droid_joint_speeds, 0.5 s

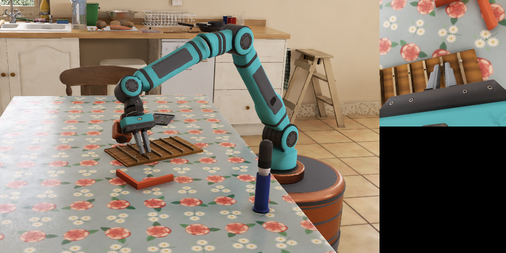R joints 1 31 78 35 70 85, 961 105 793, 7 54 -84, 99 -14 0, 13. Base. Camera 1953 1412 1395, -65 -70 -30, -74 67 3

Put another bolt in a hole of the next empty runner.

[0.00, 0.00, 0.00, 0.00, 0.00, 0.00, 0.86, 0.000, 0.000, 0.000]
